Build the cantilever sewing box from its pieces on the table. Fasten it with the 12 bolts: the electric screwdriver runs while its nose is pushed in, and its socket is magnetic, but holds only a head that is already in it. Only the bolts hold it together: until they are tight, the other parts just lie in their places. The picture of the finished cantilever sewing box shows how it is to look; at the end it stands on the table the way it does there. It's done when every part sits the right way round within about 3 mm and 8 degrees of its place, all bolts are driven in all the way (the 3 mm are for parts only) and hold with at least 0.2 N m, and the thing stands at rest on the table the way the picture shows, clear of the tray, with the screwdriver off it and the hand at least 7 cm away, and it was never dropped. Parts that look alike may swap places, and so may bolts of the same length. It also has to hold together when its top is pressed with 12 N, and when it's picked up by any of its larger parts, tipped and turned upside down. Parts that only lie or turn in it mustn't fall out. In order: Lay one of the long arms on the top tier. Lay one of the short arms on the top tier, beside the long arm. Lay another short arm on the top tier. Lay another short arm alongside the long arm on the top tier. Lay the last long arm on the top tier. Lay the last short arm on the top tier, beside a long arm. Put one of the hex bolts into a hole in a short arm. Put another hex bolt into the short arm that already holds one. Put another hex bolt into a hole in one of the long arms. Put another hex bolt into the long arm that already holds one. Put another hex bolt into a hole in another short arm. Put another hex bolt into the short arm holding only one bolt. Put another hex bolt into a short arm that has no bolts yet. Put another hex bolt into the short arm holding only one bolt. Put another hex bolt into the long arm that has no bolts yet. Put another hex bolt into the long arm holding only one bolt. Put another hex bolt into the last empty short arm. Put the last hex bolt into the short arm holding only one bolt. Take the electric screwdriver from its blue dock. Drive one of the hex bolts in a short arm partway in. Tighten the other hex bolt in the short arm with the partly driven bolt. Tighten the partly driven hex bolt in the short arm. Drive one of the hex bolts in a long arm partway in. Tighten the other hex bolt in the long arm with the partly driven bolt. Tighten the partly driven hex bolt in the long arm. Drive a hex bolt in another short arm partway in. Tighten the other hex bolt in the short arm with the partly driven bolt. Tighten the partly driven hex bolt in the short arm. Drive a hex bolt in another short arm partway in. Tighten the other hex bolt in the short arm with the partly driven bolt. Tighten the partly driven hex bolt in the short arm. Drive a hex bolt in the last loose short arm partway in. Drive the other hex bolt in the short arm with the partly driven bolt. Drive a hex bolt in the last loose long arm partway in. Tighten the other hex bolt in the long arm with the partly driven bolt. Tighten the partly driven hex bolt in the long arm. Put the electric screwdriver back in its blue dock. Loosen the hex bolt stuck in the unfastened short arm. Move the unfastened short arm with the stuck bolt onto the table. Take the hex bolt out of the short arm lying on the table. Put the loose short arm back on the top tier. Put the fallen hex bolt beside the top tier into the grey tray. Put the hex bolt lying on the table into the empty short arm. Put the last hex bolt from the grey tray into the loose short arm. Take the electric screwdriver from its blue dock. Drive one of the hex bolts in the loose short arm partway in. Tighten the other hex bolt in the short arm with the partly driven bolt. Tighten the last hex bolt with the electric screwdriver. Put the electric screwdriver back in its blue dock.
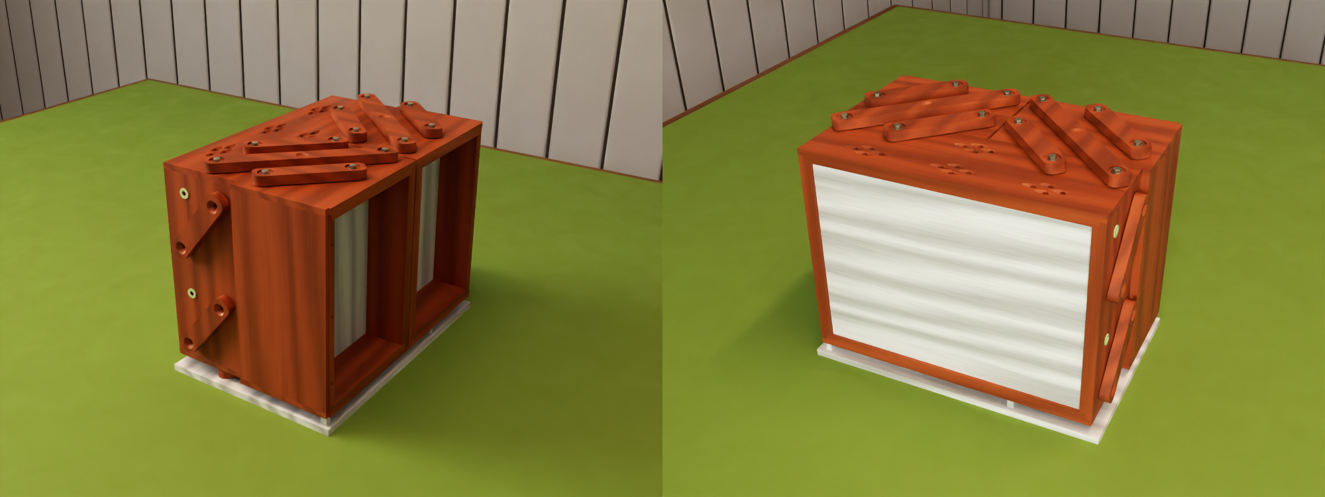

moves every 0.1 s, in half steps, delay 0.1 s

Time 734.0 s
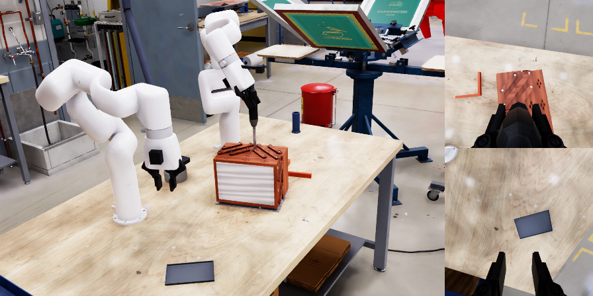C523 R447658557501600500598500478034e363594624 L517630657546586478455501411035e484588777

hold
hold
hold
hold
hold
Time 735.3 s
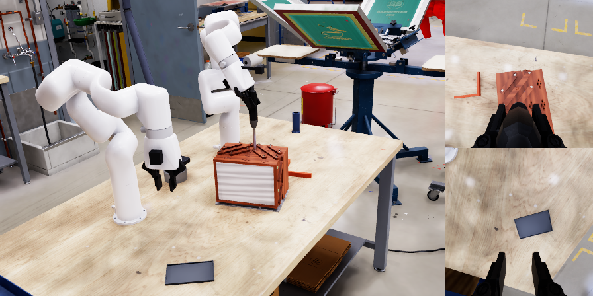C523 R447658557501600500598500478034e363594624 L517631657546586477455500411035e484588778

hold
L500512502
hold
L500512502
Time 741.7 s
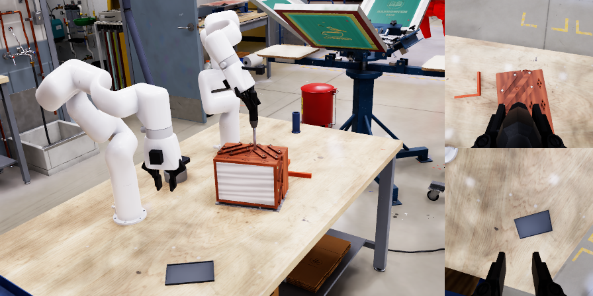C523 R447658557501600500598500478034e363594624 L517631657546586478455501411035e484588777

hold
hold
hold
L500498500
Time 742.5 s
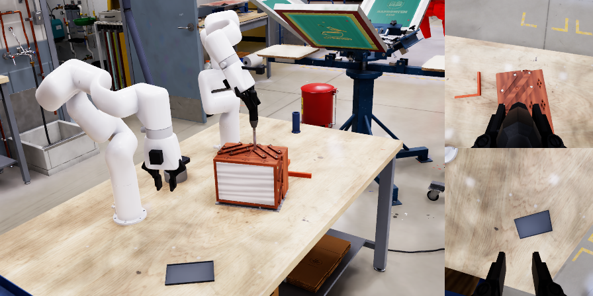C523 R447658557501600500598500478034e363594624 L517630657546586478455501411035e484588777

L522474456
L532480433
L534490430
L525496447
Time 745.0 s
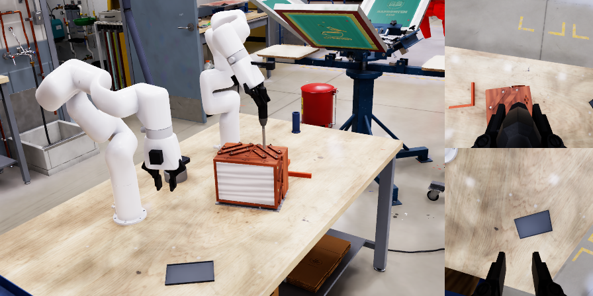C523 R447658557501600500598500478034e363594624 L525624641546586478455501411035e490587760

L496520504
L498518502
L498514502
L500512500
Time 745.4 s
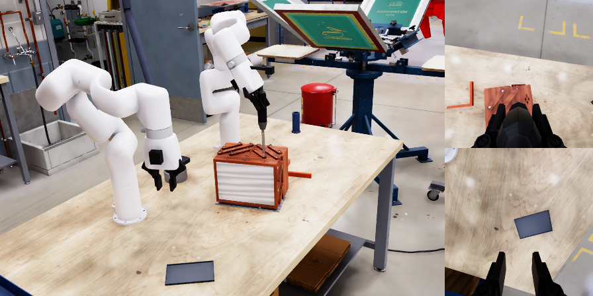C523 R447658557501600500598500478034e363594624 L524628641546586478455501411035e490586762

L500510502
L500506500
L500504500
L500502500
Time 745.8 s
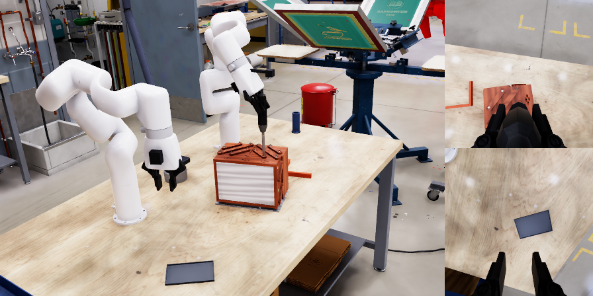C523 R447658557501600500598500478034e363594624 L524630641546586478455501411035e490586762

L500504500
L500506500
hold
hold
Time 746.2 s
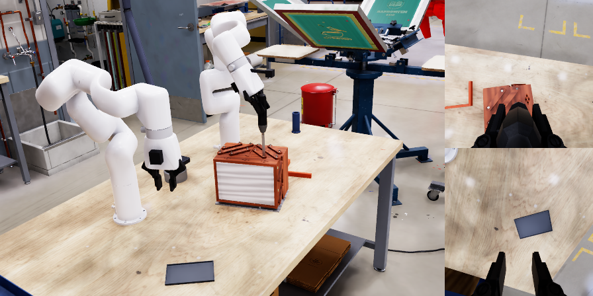C523 R447658557501600500598500478034e363594624 L524631641546586478455501411035e490586762

hold
hold
hold
L500504500
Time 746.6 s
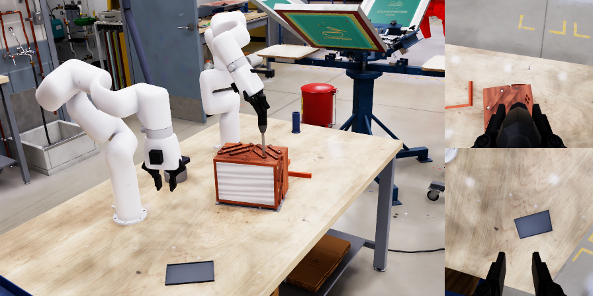C523 R447658557501600500598500478034e363594624 L524631641546586478455501411035e490586762

hold
hold
hold
L500502500
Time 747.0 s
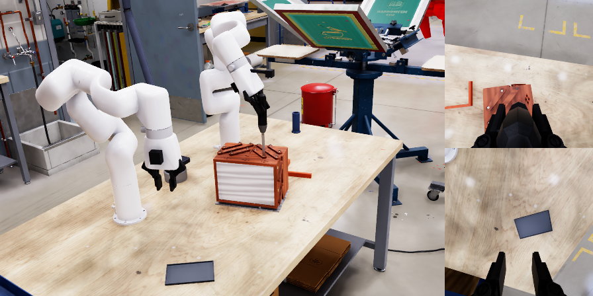C523 R447658557501600500598500478034e363594624 L524631641546586478455501411035e490586762

hold
hold
hold
hold
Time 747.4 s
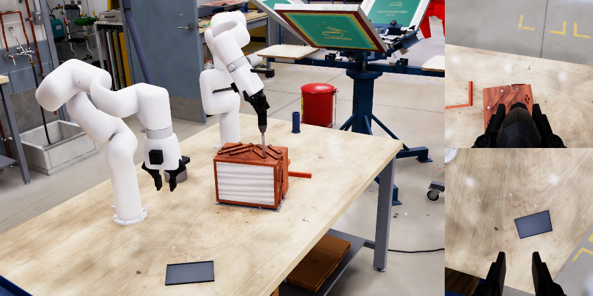C523 R447658557501600500598500478034e363594624 L524631641546586478455501411035e490586762

hold
hold
hold
hold
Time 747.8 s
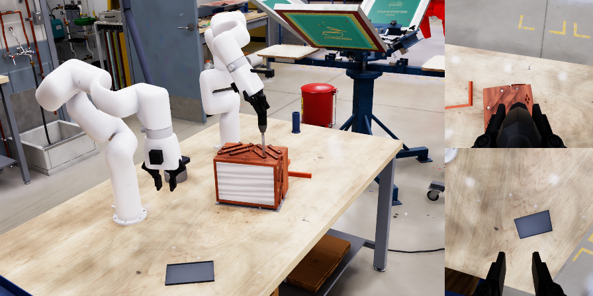C523 R447658557501600500598500478034e363594624 L524631641546586478455501411035e490586762

hold
hold
L500502500
hold
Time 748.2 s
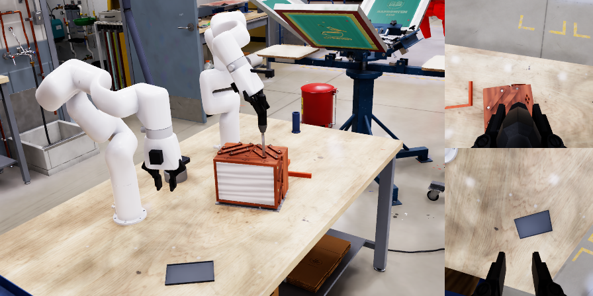C523 R447658557501600500598500478034e363594624 L524631641546586478455501411035e490586762

hold
L500500500
hold
hold
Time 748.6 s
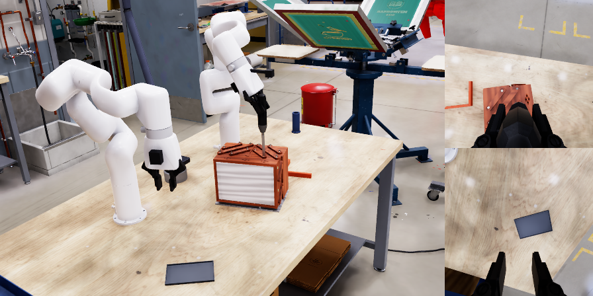C523 R447658557501600500598500478034e363594624 L524631641546586478455501411035e490586762

hold
hold
hold
hold
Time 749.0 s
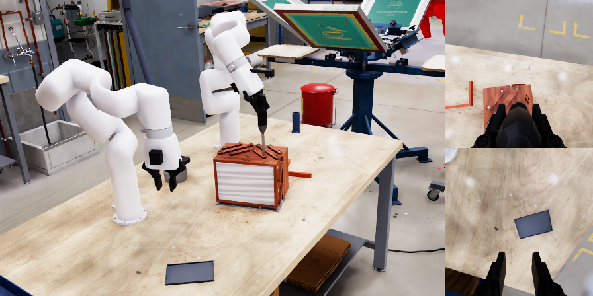C523 R447658557501600500598500478034e363594624 L524631641546586478455501411035e490586762

hold
L500508502
L500516504
L500520504
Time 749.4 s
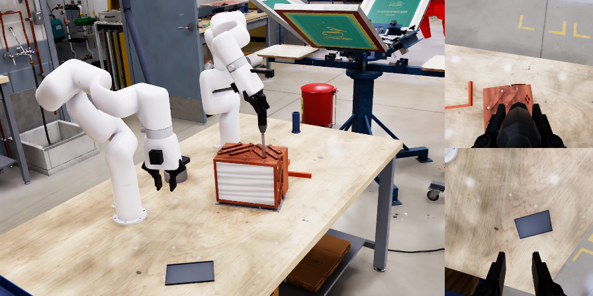C523 R447658557501600500598500478034e363594624 L524631642546586477455501411035e490586762

L502518504
L502518502
hold
hold
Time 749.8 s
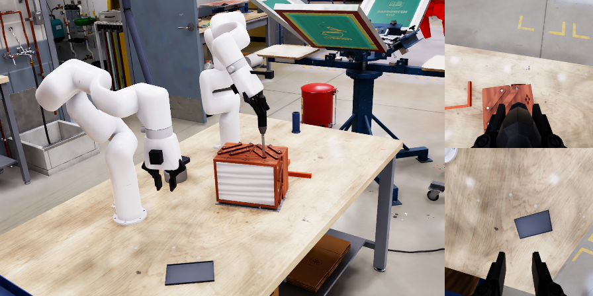C523 R447658557501600500598500478034e363594624 L524632642546586477455500411035e489586763

L502514502
hold
hold
hold
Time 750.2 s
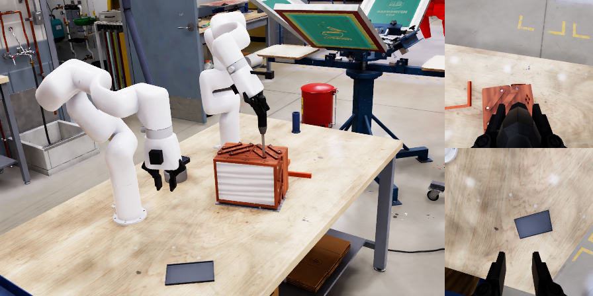C523 R447658557501600500598500478034e363594624 L524632642546586477454500411035e489586763

hold
L502514502
hold
hold
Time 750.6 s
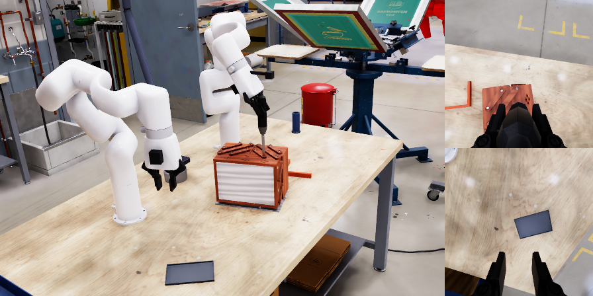C523 R447658557501600500598500478034e363594624 L524632642546586477454500411035e489586763

hold
hold
hold
hold
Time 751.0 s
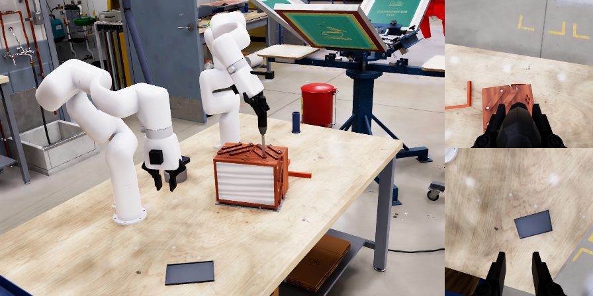C523 R447658557501600500598500478034e363594624 L524632642546586477455500411035e489586763

hold
hold
hold
L502508500
L502502500
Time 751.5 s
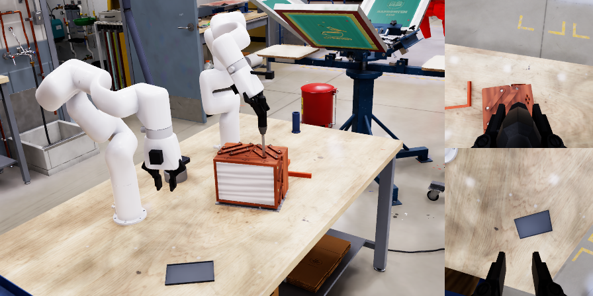C523 R447658557501600500598500478034e363594624 L524632642546586477455500411035e489586763

L502498498
L500496498
L500496498
hold
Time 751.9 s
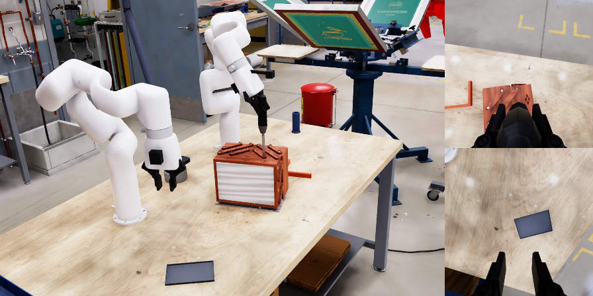C523 R447658557501600500598500478034e363594624 L524631641545586478455501411035e490586762

hold
hold
hold
hold
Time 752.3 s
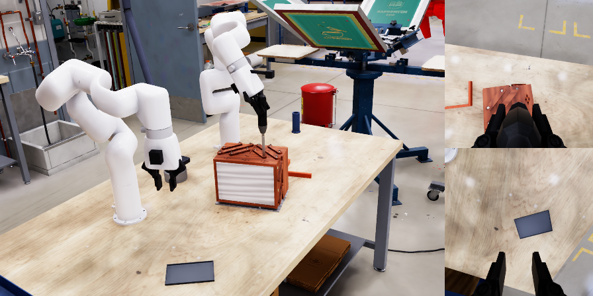C523 R447658557501600500598500478034e363594624 L524631641546586478455501411035e490586762

hold
hold
hold
hold
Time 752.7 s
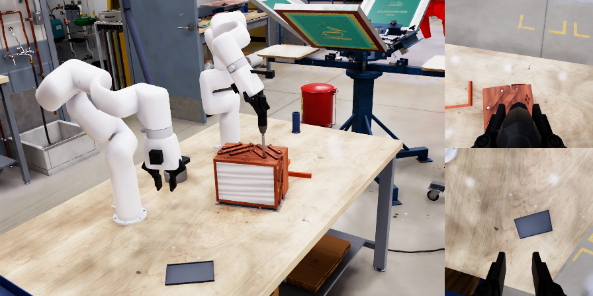C523 R447658557501600500598500478034e363594624 L524631641546586478455501411035e490586762

hold
hold
hold
hold
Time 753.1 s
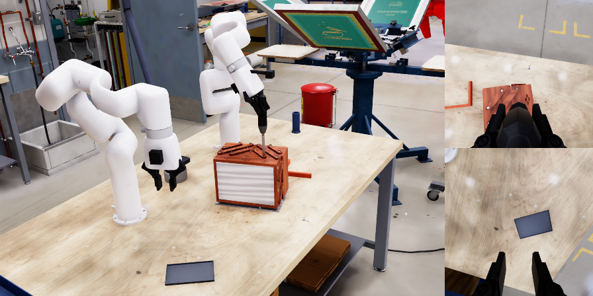C523 R447658557501600500598500478034e363594624 L524631641546586478455501411035e490586762

hold
hold
hold
hold
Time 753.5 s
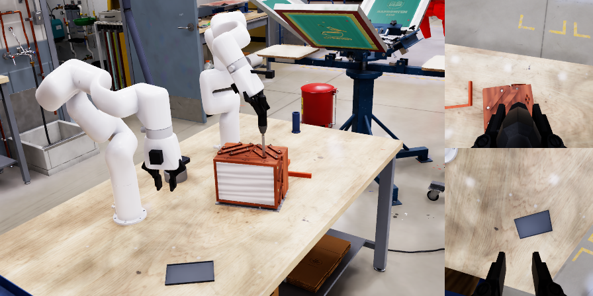C523 R447658557501600500598500478034e363594624 L524631641546586478455501411035e490586762

hold
hold
hold
hold
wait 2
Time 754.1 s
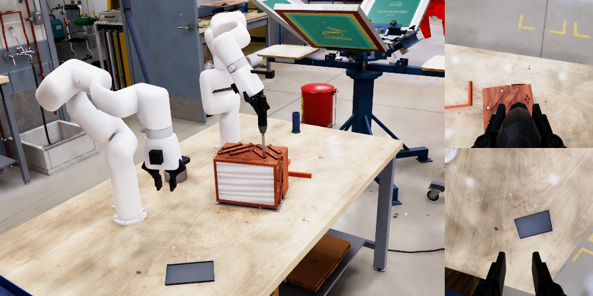C523 R447658557501600500598500478034e363594624 L524631641546586478455501411035e490586762

hold
hold
hold
hold
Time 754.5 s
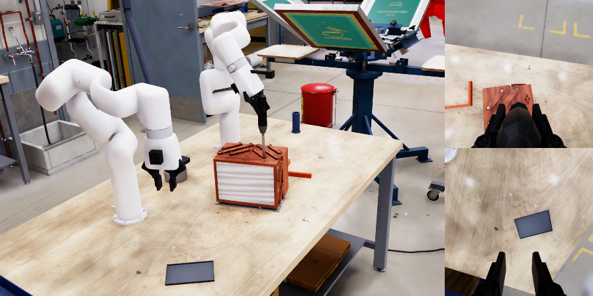C523 R447658557501600500598500478034e363594624 L524631641546586478455501411035e490586762

hold
hold
hold
hold
